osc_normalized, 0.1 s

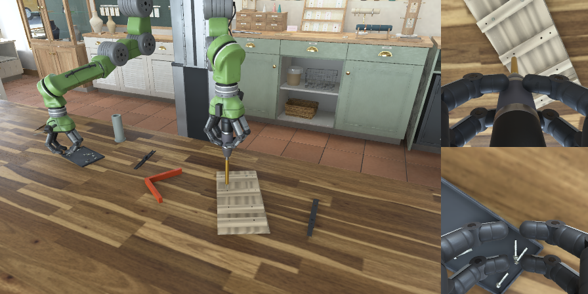R 572 -218 26, 8 4 -100, 42 -91 0, 9, tips 18 -13 130, 18 12 131, -18 13 130, -18 -13 131. L 545 445 184, 0 0 -100, 9 100 0, 11, tips 19 14 130, 18 -13 130, -18 -11 130, -18 12 130. Base. Camera 1277 779 589, -80 -39 -46, -43 90 -1

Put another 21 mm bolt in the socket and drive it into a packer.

[0.000, 0.000, 0.000, 0.000, 0.000, 0.000, 0.86, 0.000, 0.000, 0.000, 0.000, 0.000, 0.000, 0.000, 0.000, 0.000, 0.000, 0.000, 0.000, 0.000, 0.000, 0.000, 0.000, 0.000, 0.000, 1.00, 0.000, 0.000, 0.000, 0.000, 0.000, 0.000, 0.000, 0.000, 0.000, 0.000, 0.000, 0.000, 0.000, 0.000, 0.000]
